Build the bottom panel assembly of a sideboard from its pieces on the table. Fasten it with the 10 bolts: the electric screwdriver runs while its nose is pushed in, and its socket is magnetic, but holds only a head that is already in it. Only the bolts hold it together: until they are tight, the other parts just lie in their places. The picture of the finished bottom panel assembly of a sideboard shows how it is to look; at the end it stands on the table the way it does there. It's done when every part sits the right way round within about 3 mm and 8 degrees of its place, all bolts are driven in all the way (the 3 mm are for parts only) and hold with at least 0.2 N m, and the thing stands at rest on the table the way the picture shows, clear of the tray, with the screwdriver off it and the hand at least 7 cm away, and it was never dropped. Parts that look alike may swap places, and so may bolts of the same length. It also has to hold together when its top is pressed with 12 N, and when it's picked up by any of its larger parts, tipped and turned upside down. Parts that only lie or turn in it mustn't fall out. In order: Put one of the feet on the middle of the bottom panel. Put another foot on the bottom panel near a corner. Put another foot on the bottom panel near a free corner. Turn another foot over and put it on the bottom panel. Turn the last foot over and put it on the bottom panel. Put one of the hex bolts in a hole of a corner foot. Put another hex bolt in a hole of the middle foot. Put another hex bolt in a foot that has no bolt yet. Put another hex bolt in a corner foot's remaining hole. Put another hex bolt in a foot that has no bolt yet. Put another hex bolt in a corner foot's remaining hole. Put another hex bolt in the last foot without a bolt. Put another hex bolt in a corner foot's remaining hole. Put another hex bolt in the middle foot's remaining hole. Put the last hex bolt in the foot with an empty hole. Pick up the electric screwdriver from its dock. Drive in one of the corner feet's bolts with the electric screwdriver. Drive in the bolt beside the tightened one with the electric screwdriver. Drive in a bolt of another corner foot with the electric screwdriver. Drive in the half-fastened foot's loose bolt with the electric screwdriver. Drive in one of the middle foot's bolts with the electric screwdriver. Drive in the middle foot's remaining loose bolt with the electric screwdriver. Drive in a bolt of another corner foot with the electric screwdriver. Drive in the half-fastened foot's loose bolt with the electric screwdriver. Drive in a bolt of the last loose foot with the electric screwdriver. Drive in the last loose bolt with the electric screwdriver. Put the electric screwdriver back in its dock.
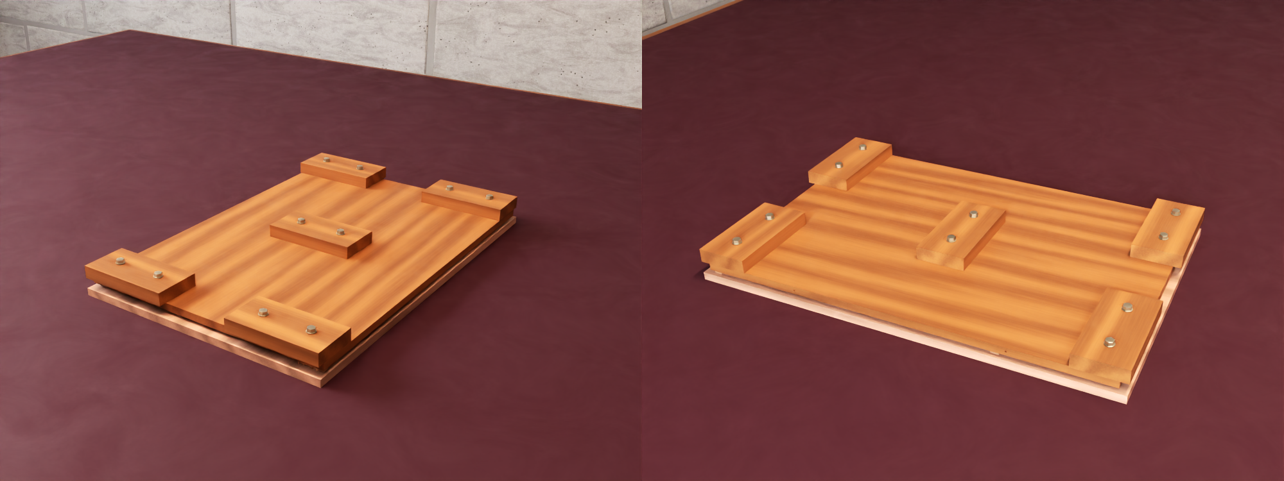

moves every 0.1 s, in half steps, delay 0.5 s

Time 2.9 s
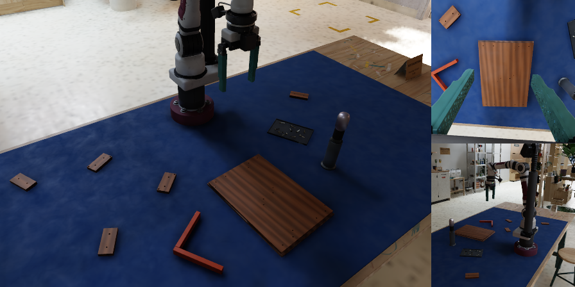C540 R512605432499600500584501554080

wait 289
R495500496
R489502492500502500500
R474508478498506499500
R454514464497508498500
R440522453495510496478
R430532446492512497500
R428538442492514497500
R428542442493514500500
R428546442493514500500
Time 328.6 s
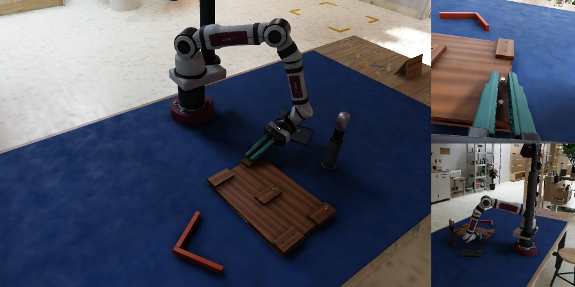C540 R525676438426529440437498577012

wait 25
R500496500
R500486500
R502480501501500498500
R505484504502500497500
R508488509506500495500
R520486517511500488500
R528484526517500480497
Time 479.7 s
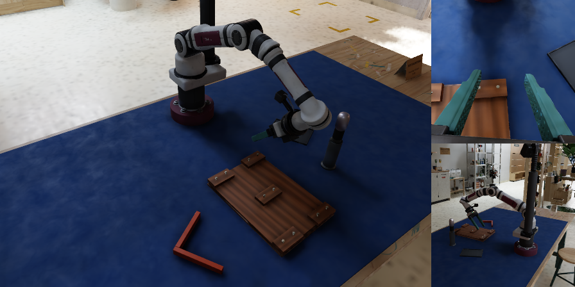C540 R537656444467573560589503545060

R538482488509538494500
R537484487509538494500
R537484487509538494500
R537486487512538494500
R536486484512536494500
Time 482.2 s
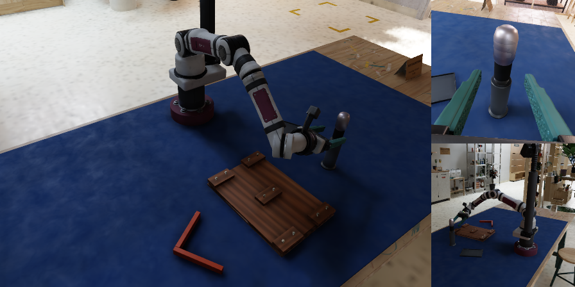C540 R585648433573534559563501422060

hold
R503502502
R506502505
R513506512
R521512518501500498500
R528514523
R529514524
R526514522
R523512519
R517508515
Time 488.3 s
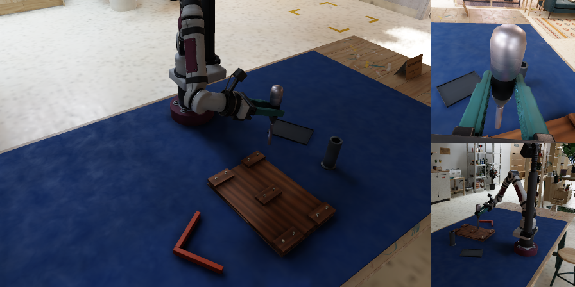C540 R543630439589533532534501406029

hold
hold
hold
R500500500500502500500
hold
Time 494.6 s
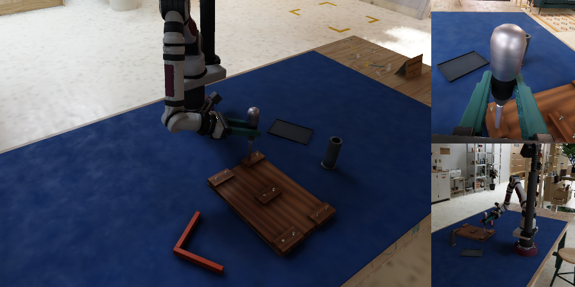C540 R529647438591533525526501403029

hold
hold
hold
R500506500
hold
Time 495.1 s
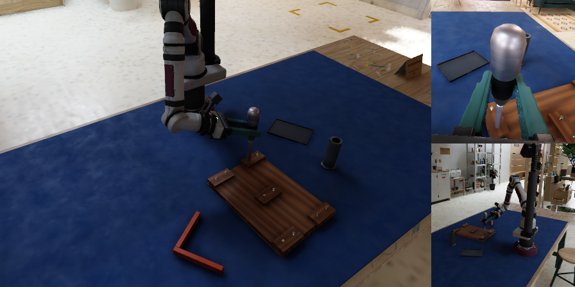C540 R529648438591533525526501403029

hold
hold
hold
hold
R502506501
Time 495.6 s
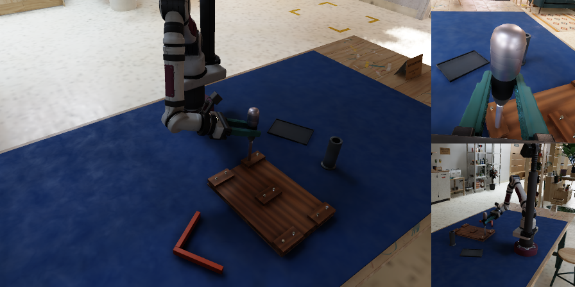C540 R529648438591533525526501403029

hold
hold
hold
hold
hold
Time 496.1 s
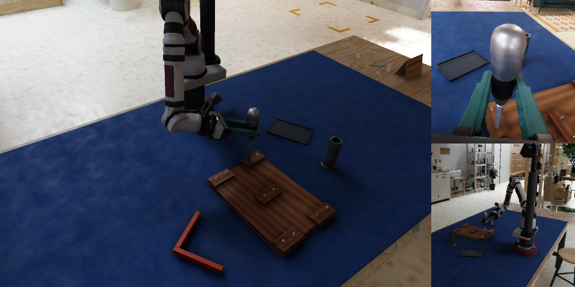C540 R529648438591533525526501403029

hold
R500506500
hold
hold
hold
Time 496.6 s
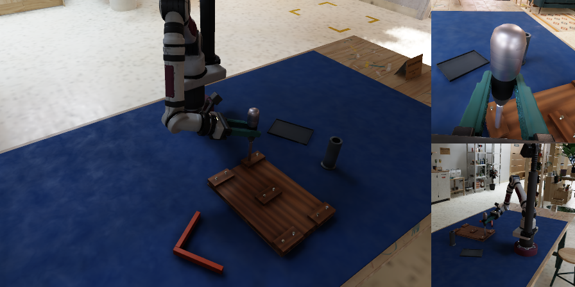C540 R529648439591533525526501403029

hold
hold
hold
R502506501
hold
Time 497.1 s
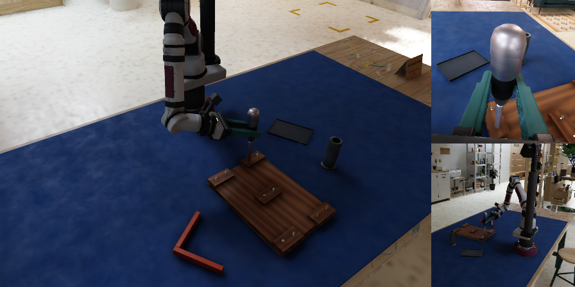C540 R529648438591533525526501403029

hold
R500506500
hold
hold
hold
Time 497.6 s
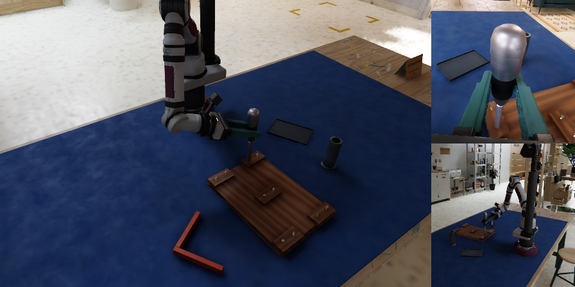C540 R529648438591533525526501403029

hold
hold
hold
hold
hold
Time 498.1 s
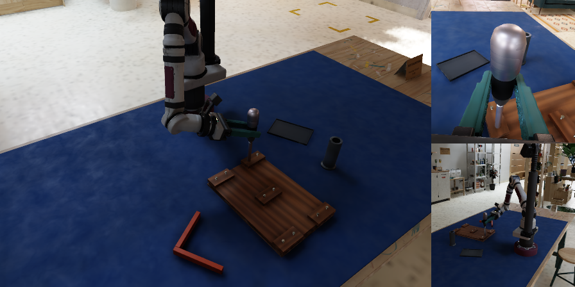C540 R529649438591533525526501404029

hold
hold
hold
hold
hold
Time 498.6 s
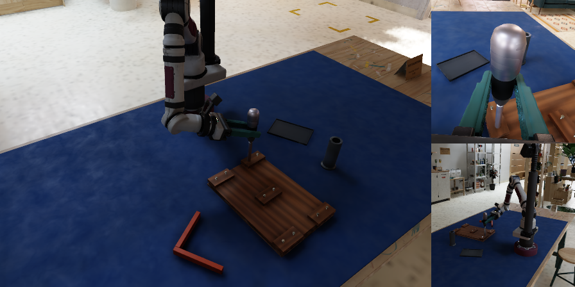C540 R529649438591533525526501403029

hold
R499504504496500499500
R497502510491500498500
R495500521481500496500
R492498531472498494500
R491500536468498494500
R490506537468498494500
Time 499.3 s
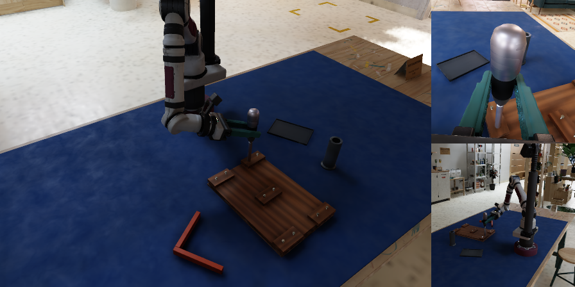C540 R529649438591533525526501403029

R488510536468498494500
R490510535470498493500
R493502527478496496500
R494490518487496498500
R501472506498498499500
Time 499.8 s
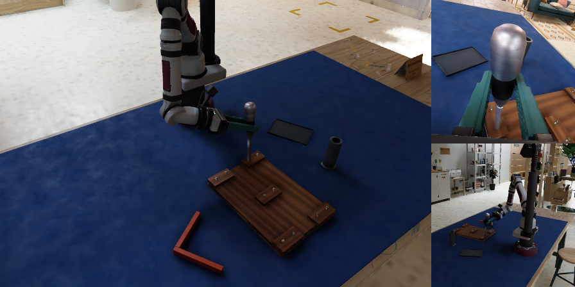C540 R528648443593532519525485404029

R505460496507500500500
R515456486518500503500
R523456482526500505500
R528462478532500506500
R530472480534500508500
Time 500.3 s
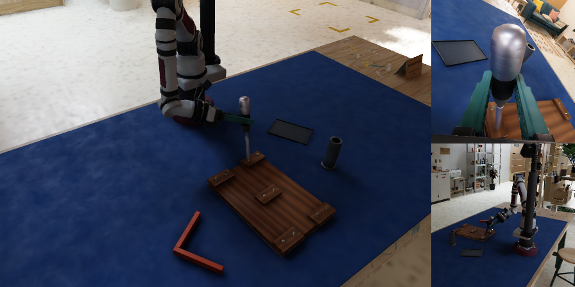C540 R526649452595531512524458412029

R531486481534500508500
R530498482531502508500
R524506488524502505500
R515508493515502503500
hold
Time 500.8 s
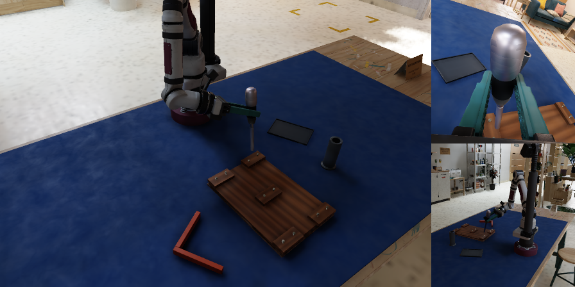C540 R529639449593532516526472407029

R501502498
hold
hold
hold
hold
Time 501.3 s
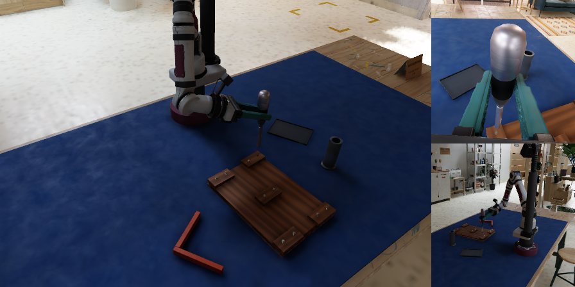C540 R537638445591533525527500404029

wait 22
R500508500
R498518499
R498526499501500498500
R497530498
R498524499
R498512499
R500506500
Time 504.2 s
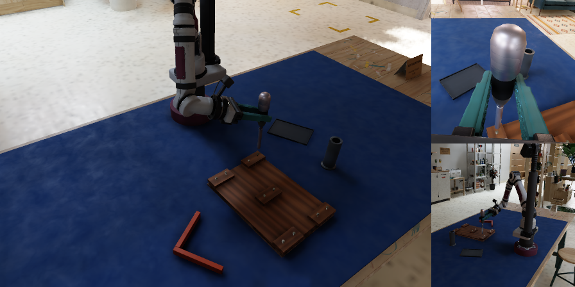C540 R537639445591533525526501404029

R500504500
R500506500
R500508500
R500508500
R500508500
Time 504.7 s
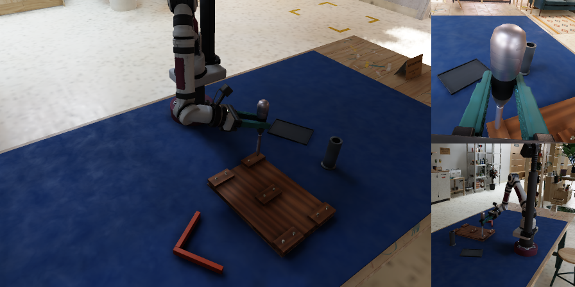C540 R537645444591532525526501404029

R500508500
hold
hold
hold
hold
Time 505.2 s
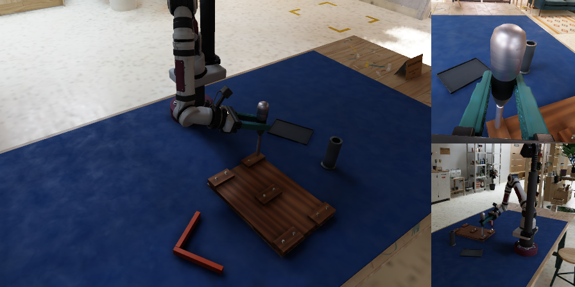C540 R537646444591532525526501403029

hold
R500506500
hold
hold
hold
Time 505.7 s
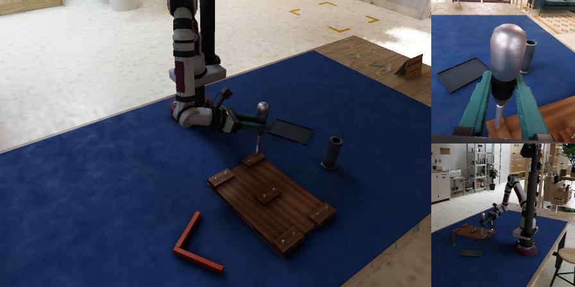C540 R537647444591532525526501403029

R502506501
hold
R502504501500500500500
R500504500
hold
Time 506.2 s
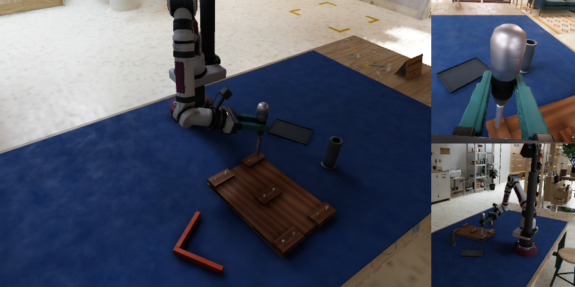C540 R537647444591532525526501403029

hold
hold
hold
R502506501
hold
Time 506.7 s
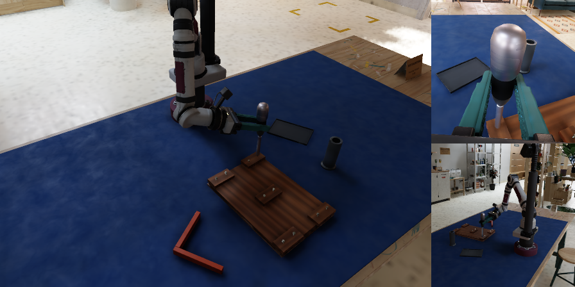C540 R537647444591532525526502403029

hold
hold
hold
hold
R500506503
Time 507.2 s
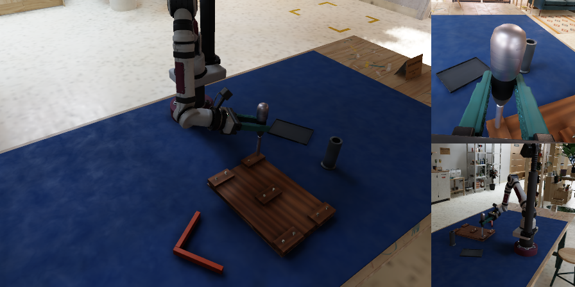C540 R537647444591532525526502403029

hold
hold
hold
hold
hold
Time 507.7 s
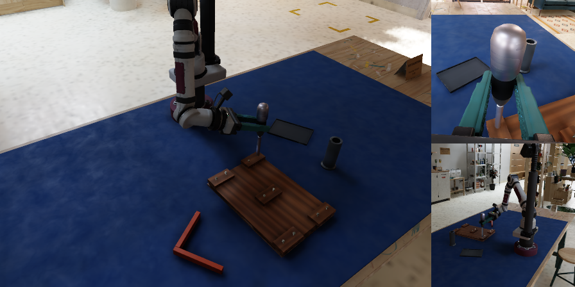C540 R537647444591532525526502403029

hold
R500506500
hold
hold
hold
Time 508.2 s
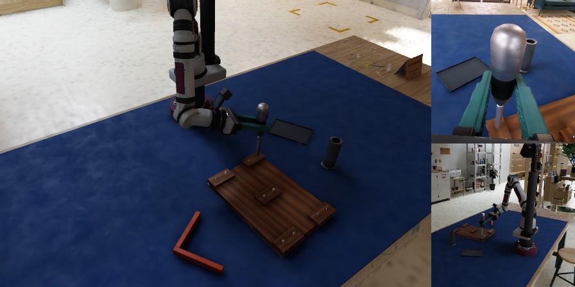C540 R537648444591532525526501403029

hold
hold
hold
hold
hold
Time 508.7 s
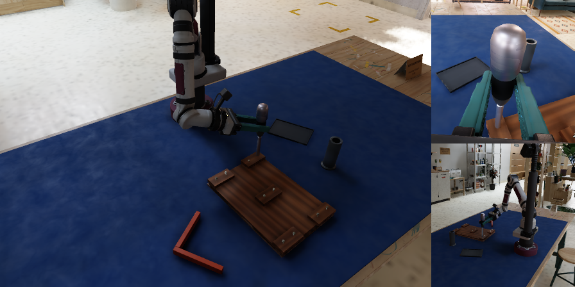C540 R537648444591532525526502403029

R502506501
hold
hold
hold
hold
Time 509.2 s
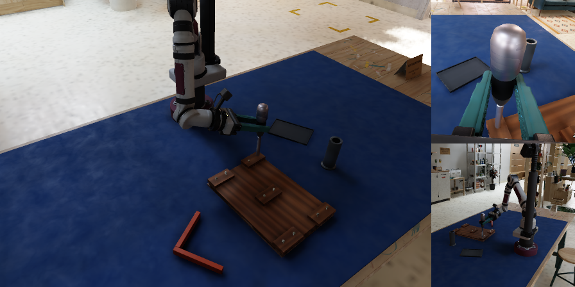C540 R537648444591532525526502403029

hold
hold
R502506501
hold
hold
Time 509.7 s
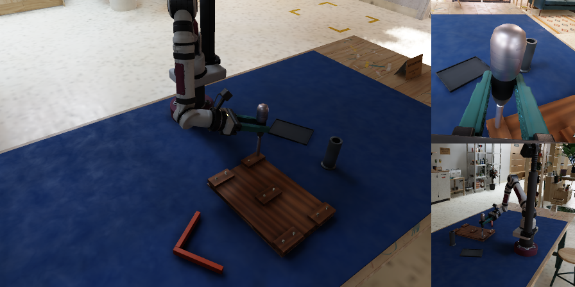C540 R537648444591532525526502403029

hold
hold
hold
hold
hold
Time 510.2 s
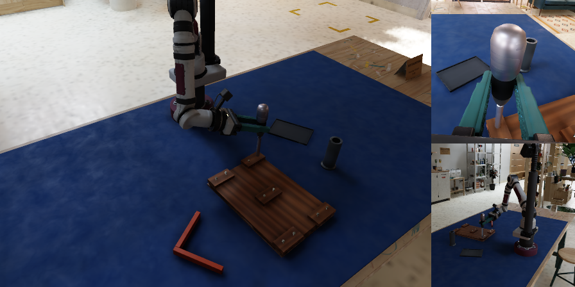C540 R537648444591532525526502403029

R500506500
hold
hold
hold
hold
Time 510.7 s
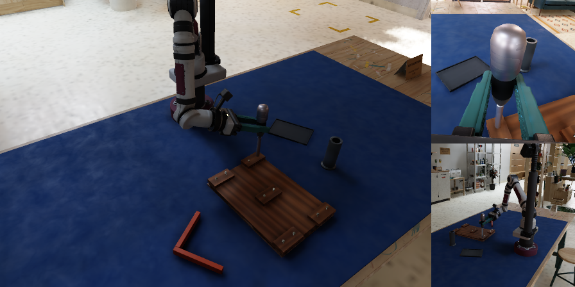C540 R537648444591532525526502403029

hold
hold
hold
hold
hold
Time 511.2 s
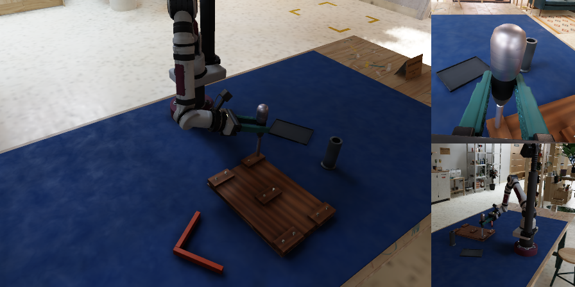C540 R537648444591532525526502403029

hold
hold
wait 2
R502504497503500502500
R504500488511500505500
R507498478520500507500
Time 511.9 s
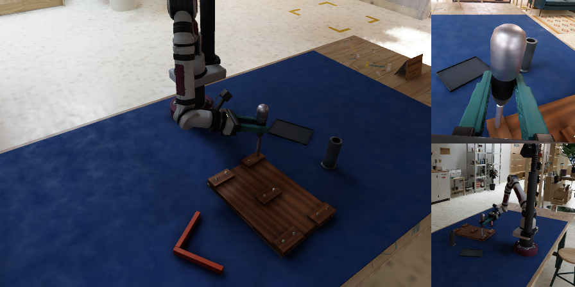C540 R537648444591532525526502403029

R510500470527500507500
R510504465530502510500
R509508464533502509500
R509508464531504508500
R509506467528502508500
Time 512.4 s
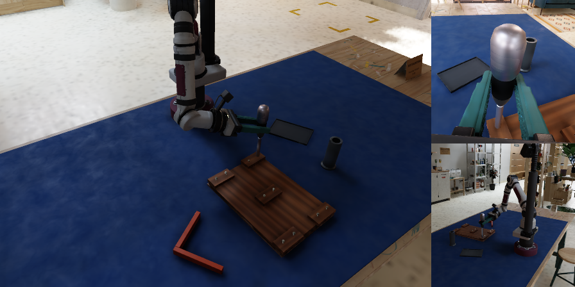C540 R537648443591532527526506404029

R508496476521502505500
R503484485510502503500
R498470496500502500500
R491460506490500497500
R482456514478500493500
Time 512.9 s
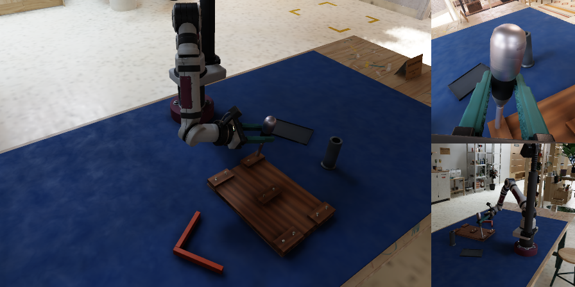C540 R539649434588530537526535410029

R474460518472500492500
R470468520467500491500
R470480520467498491500
R471496519467498491500
R474506518472498492500
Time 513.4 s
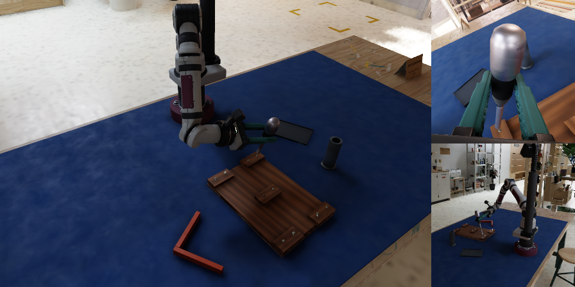C540 R539644431588530537523541412029

R481510513478498493500
R487510508487498498500
R495506504
R499502502498500499500
hold
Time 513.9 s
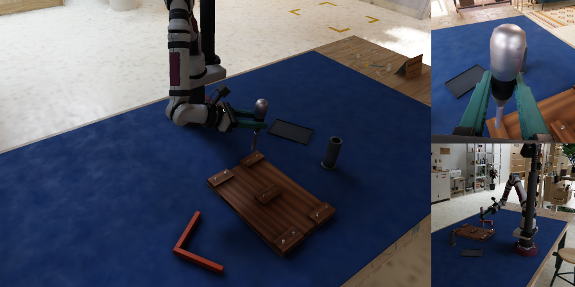C540 R532638436590532528525513404029

R500498500500500500500
hold
hold
hold
hold
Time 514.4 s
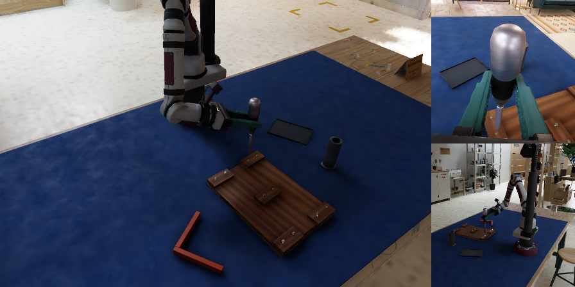C540 R529640438591533525526502403029

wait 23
R500500500
R498510499
R498522499
R498528499
R497530500
R497522500
R497512500
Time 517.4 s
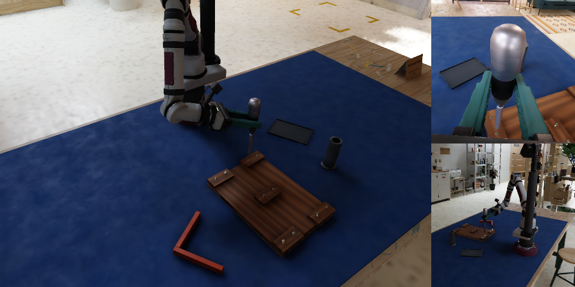C540 R529640438591533525526501403029

R498504499
R500504500
hold
R500504500
R500504500
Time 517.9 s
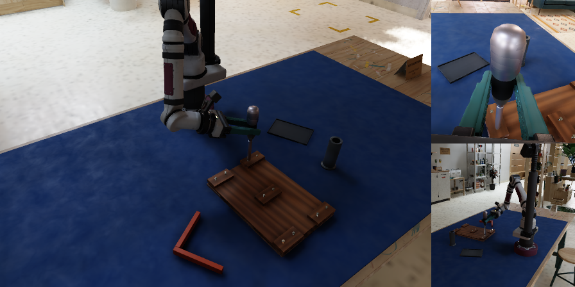C540 R529646438591532525526501403029

hold
R500506500
R500506500
R500506500
R500508500
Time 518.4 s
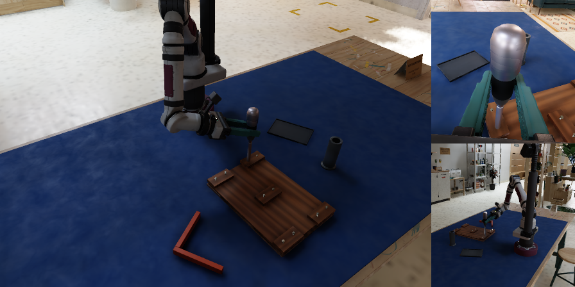C540 R529648438591533525526501403029

R500506500
R500502500
hold
hold
hold
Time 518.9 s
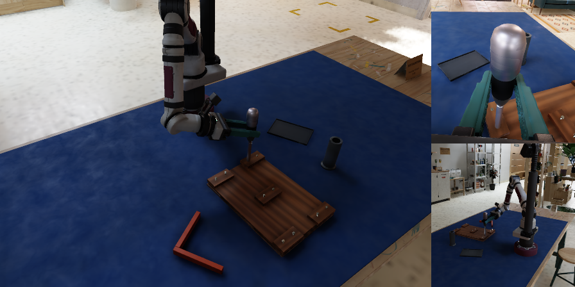C540 R529648438591532526527501404029

hold
hold
hold
hold
hold
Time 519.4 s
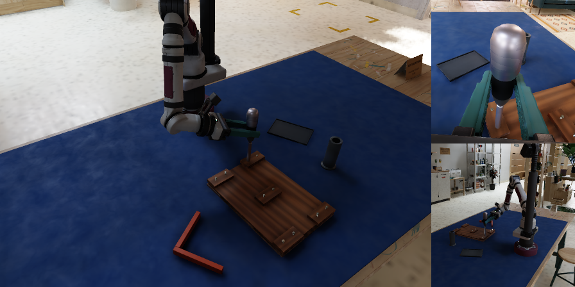C540 R529648438591532525526502403029

hold
hold
hold
hold
hold
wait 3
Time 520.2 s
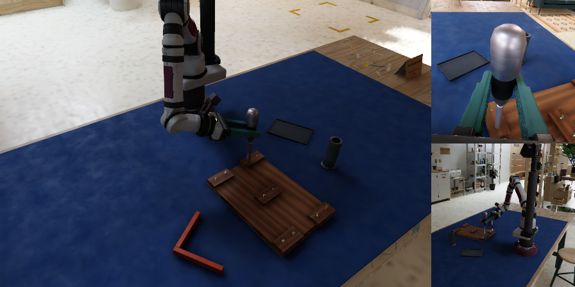C540 R529648438591532525526502403029

hold
hold
hold
hold
hold
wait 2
